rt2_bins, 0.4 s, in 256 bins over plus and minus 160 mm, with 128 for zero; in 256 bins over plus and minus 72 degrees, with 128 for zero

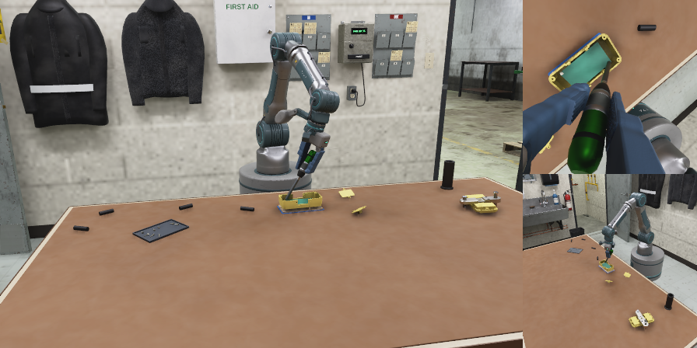R 399 241 146, -3 -33 -94, -35 -88 32, 29. Base. Camera 1810 648 550, -89 -35 -28, -36 93 -2

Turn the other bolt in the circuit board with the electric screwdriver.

0 127 128 127 128 128 128 255 128 128 128
